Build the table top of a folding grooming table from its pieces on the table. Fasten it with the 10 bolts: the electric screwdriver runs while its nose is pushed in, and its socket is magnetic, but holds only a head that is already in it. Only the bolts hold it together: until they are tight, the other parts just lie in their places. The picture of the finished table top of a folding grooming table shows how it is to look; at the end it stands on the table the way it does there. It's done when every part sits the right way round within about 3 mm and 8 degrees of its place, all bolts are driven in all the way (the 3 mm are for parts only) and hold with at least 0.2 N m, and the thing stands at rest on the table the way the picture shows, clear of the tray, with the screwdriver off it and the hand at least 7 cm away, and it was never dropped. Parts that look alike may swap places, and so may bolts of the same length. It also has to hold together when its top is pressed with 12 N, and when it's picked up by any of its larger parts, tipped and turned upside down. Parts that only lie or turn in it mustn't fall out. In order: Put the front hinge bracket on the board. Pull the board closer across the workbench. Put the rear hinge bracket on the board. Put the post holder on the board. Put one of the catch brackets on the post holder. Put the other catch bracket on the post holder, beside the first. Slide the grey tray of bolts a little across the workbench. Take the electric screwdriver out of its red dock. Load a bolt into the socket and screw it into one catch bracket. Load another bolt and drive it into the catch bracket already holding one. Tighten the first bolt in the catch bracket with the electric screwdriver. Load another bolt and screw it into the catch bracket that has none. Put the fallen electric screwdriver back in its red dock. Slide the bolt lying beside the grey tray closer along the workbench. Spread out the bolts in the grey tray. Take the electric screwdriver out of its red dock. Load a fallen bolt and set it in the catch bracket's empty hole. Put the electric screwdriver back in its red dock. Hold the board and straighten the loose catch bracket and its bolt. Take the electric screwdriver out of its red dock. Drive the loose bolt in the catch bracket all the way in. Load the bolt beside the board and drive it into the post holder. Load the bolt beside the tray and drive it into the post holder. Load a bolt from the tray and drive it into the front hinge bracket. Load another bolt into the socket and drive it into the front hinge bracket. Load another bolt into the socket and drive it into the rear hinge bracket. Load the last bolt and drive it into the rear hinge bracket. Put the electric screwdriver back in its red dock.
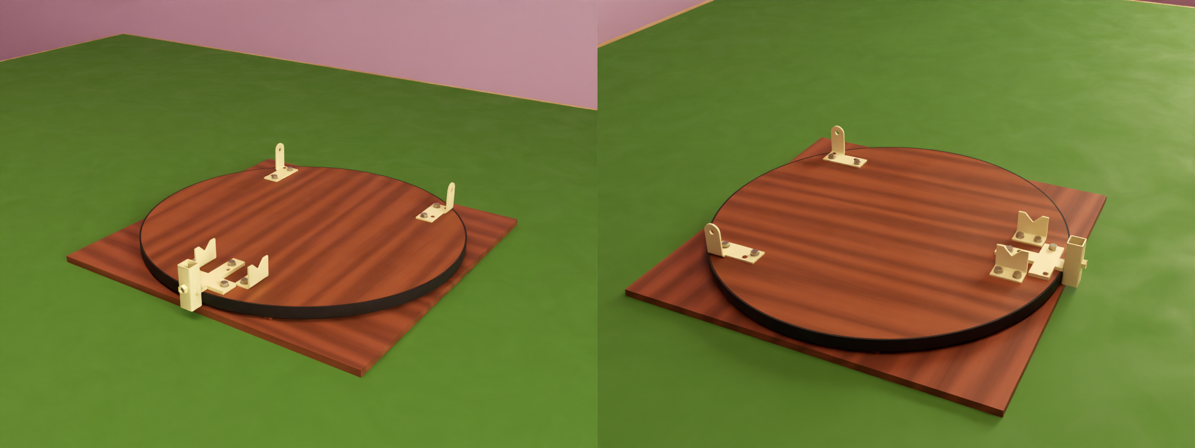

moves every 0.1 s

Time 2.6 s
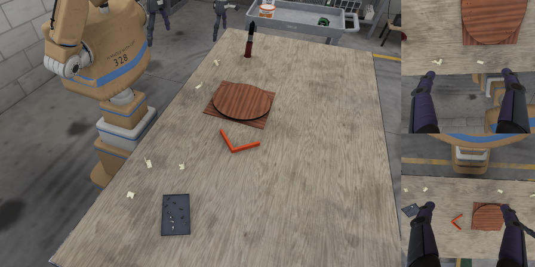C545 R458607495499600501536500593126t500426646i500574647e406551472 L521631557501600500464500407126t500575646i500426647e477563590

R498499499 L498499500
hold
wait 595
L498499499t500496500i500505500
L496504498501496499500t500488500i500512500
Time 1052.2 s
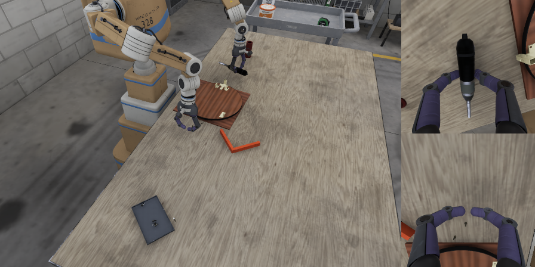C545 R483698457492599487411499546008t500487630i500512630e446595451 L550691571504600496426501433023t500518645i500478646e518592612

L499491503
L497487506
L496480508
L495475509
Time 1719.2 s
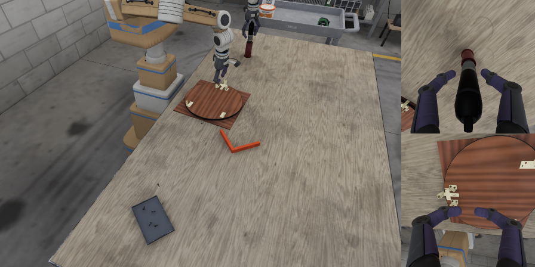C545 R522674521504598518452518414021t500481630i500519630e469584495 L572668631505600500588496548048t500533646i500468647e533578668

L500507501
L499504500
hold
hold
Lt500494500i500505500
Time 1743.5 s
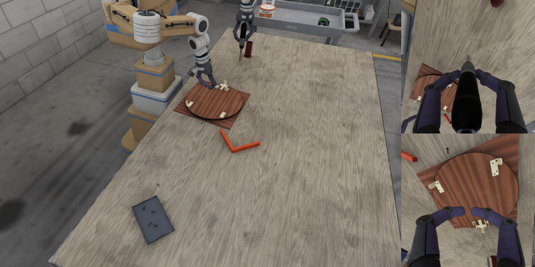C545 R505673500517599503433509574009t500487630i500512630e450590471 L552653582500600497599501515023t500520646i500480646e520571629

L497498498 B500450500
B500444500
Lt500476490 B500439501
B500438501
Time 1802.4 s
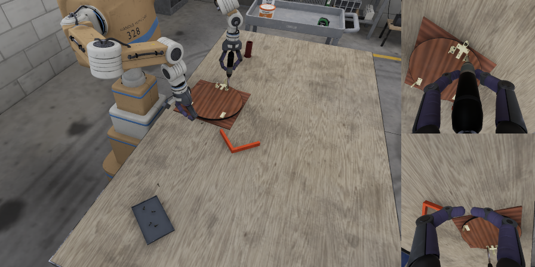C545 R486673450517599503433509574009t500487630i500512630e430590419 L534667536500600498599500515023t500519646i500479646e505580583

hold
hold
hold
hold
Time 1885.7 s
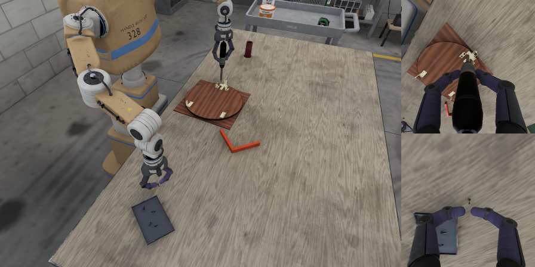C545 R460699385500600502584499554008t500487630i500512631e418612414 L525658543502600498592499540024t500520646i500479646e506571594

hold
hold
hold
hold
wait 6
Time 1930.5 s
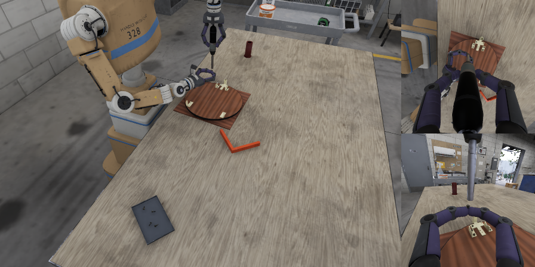C545 R513675538572499569569500428000t500493630i500506630e417661458 L512637537502600497599498486024t500520646i500479646e497556592

R500491498500494500500
R500493499
R499495500
R499496501500498499500
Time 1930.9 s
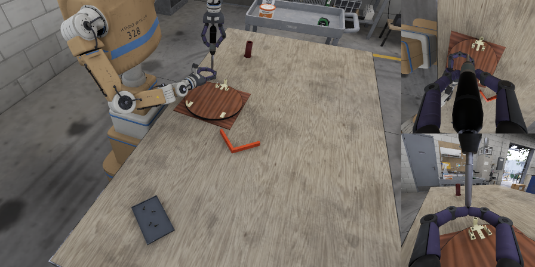C545 R513672538569499573573500431000t500493630i500506630e419659456 L512637537502600497599498486024t500520646i500479646e497556592

R500497501500492499500
R500498501500489500500
R499499500500498500500
R497499501500510500500
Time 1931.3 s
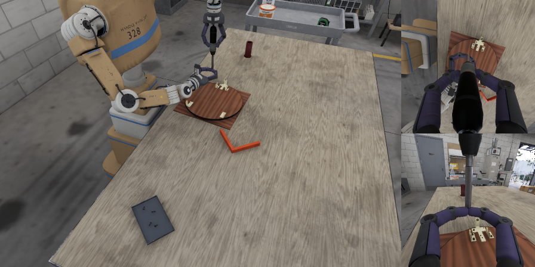C545 R513672538561498579579500439000t500493630i500506630e422657454 L512637537502600497599498486023t500520646i500480646e497556592

R496499502500516500500e482513510
R497499501500515500500
R499499500500503500500
R501499500500491500500
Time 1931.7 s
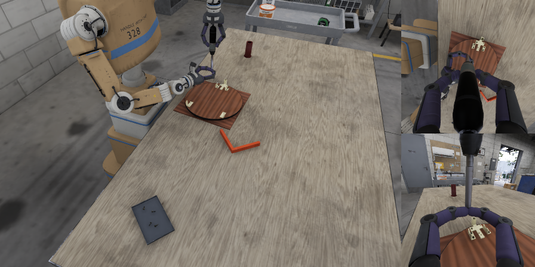C545 R513672538575498567567500425000t500493630i500506630e416660457 L511637538502600497599498486024t500520646i500479646e497556592

R501499499500491500500t500506496
R499499500
hold
R497499501
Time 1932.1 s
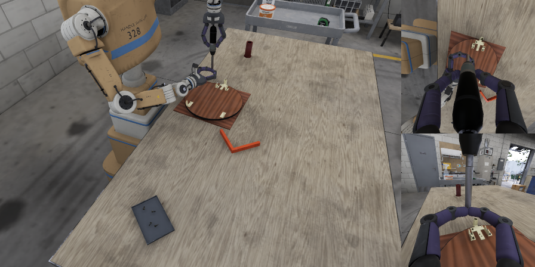C545 R513672538568498573573500432000t500493630i500506630e419658455 L512637537502600497599498486023t500520646i500479646e497556592

hold
R499499500
hold
hold
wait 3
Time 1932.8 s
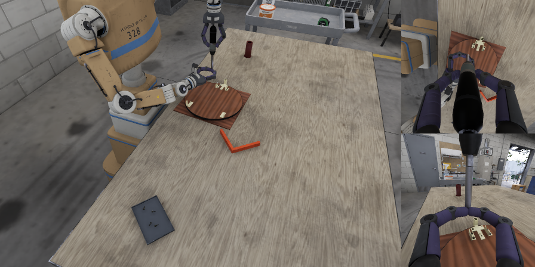C545 R513672538568498573573500432000t500493630i500506630e419658455 L512637537502600497599498486024t500520646i500479646e497556592

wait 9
R499498501t500505497i500490493
Rt500502499i500496498
Rt500499500i500501500
Rt500496500i500503500
Rt500494500i500506500
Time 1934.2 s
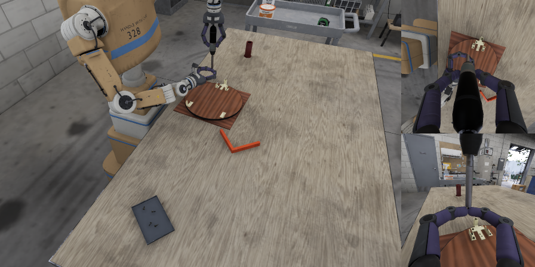C545 R513672538568498573573500432000t500491630i500507630e419658455 L512637537502600497599498486023t500520646i500479646e497556592

Rt500492500i500510500
Ri500508500
Ri500505500
hold
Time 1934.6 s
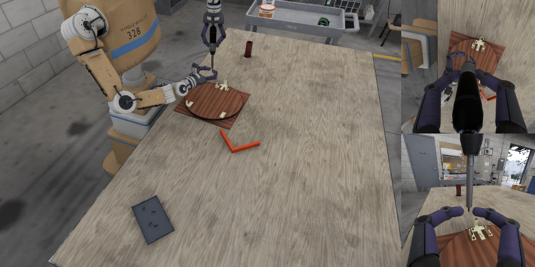C545 R513672538568498573573500432014t500484630i500515630e419658455 L512637537502600497599498486023t500520646i500479646e497556592

hold
hold
hold
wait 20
R497499497 L499498501
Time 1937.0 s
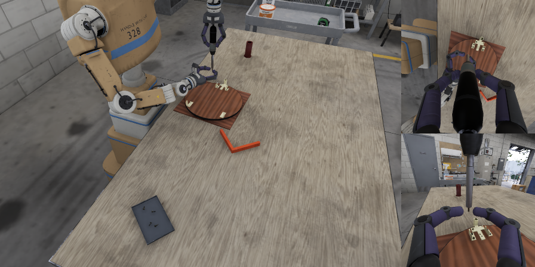C545 R513672538568498573573500432015t500484630i500516630e419658455 L512637537502600497599498486023t500520646i500479646e497556592

R494499493
R489499488498499499500 L500500501500499500500
R485499484495498497500t500503500i500498500 L501502500500497500500
R484499478490495493500t500502500i500498499 L504506500500494500500
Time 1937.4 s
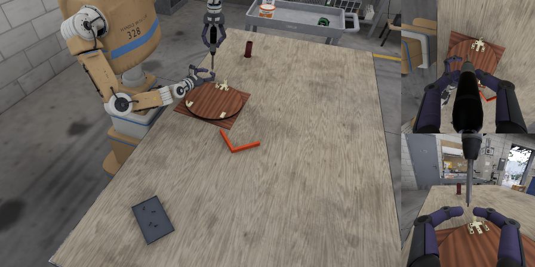C545 R509672533567500574574496433015t500484630i500516630e416658450 L512638537502600497599498488023t500520646i500479646e497556592

R485498472485492489500t500504498i500493497 L507510500500491500500
R486497467478488484500t500507496i500489494 L510515499500488500500
R488497464473486480500t500507496i500489494 L511518499500485500500
R489498461470484478500t500506498i500492497 L513521499500483500500
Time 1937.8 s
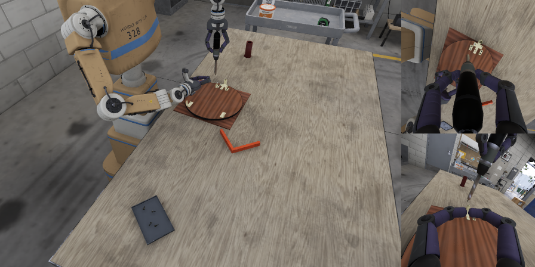C545 R503672519556510582578460452000t500491626i500506626e415647434 L517645537502600498600499506023t500520646i500479646e500562590

R490499463470483479500t500496504i500506505 L513520498499483499500
R490500464470482479500t500495504 L512520498499484499500
R490499465470481479500 L512519498500484500500
R490498464470481479500e510458481 L510515499500487500500
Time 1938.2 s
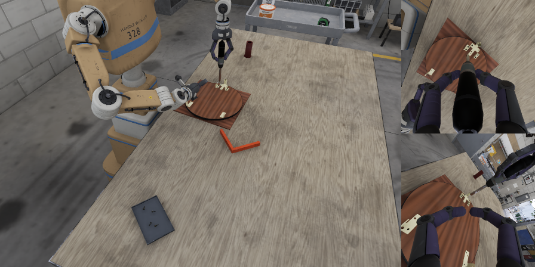C545 R499672503541532585565424497007t500488630i500511630e418631422 L523655536502600498595499530023t500520646i500479646e503570587

R490496463470481480500 L507511500499491499500
R490496462470480481500 L503506500499494499500
R488497461470478481500 L501501501
R488498461470478483500
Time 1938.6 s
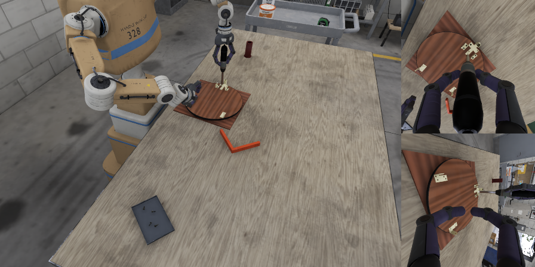C545 R494672486531557576532418548008t500487630i500512630e419614416 L525659535503600498592498540023t500520646i500479646e504573586

R488498461469478484500
R487497460470477485500
R486497459470476487500
R486498458470475489500e503470499
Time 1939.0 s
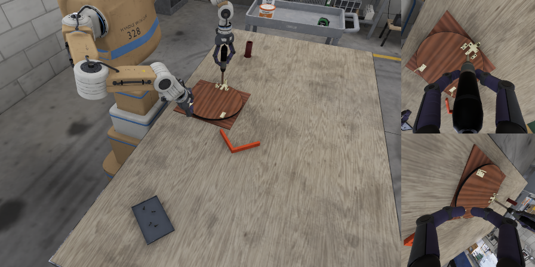C545 R489672467525580555493445583008t500487630i500512630e418602413 L525659535503600498592498540023t500520646i500479646e504573586

R485498456470474491500 Le498499496
R486498455470475494500
R487498456472476496500
R488499458475477498500
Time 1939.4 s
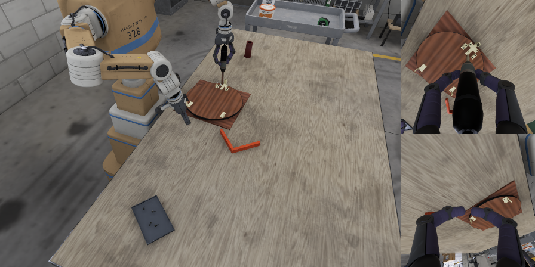C545 R483673449521593530459481589008t500487630i500512630e417591412 L525659535503600498592498540023t500520646i500479646e503572586

R489498462478479500500
R490498470482483501500
R493498480487489501500
R496498490492494500500
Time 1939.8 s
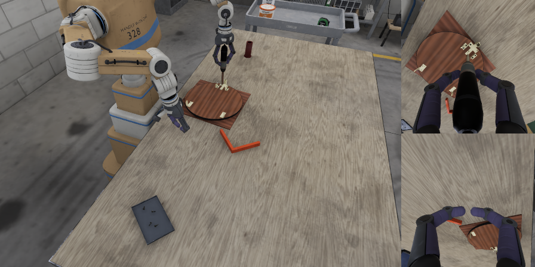C545 R479673433516598506435506575008t500487630i500512630e417587413 L525659535503600498592498540023t500520646i500479646e503572586

hold
hold
hold
hold
hold
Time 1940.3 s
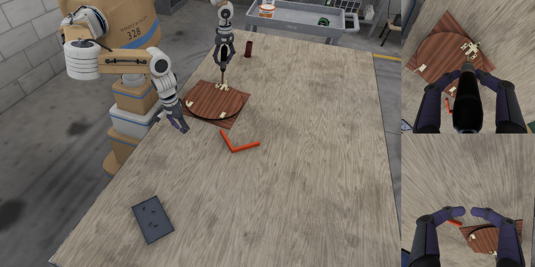C545 R478673432517599503433509574008t500487630i500512630e417587413 L525659535503600498592498540023t500520646i500479646e503572586

hold
hold
hold
R499499501
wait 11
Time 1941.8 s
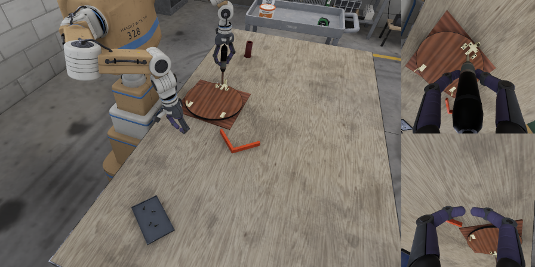C545 R478673432517599503433509574008t500487630i500512630e417587413 L525659535503600498592498540023t500520646i500479646e503572586

hold
hold
hold
hold
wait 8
